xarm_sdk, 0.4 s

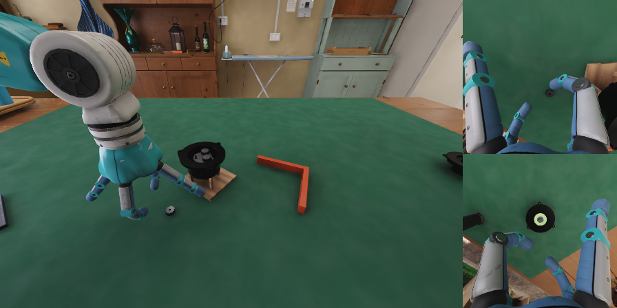R 446 -628 190, -1 0 -100, 0 -100 0, 30, tips 0 -22 112, 92 0 112, 0 21 111, -95 0 110. L 374 134 44, 0 0 -100, 100 0 0, 44, tips 0 29 118, 96 0 109, 0 -28 117, -95 0 109. Base. Head -3 35. Camera 165 -5 285, 82 -5 -58, -6 -100 0
right.set_servo_cartesian([445.9, -628.2, 190.3, -180.0, 0.3, -0.3])
right.set_gripper_position(200)
right.move_thumb(0.0, -22.0, 111.5)
right.move_index(91.9, 0.0, 112.3)
right.move_middle(0.0, 21.0, 110.7)
right.move_ring(-95.0, 0.0, 109.7)
left.set_servo_cartesian([374.2, 133.9, 43.6, 180.0, 0.0, 90.1])
left.set_gripper_position(294)
left.move_thumb(0.0, 28.9, 118.0)
left.move_index(96.2, 0.0, 108.6)
left.move_middle(0.0, -28.1, 117.4)
left.move_ring(-95.3, 0.0, 109.4)
base.move(0.0, 0.0, 0.0)
head.move(-3.3, 35.1)

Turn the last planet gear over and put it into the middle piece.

right.set_gripper_position(197)
right.move_index(95.0, 0.0, 109.2)
right.move_middle(0.0, 21.1, 110.7)
right.move_ring(-97.1, 0.0, 107.6)
left.set_servo_cartesian([374.1, 133.9, 43.5, 180.0, 0.0, 90.1])
left.set_gripper_position(850)
left.move_thumb(0.0, 73.0, 123.5)
left.move_index(96.6, 0.0, 108.5)
left.move_middle(0.0, -72.4, 123.5)
left.move_ring(-95.9, 0.0, 108.9)
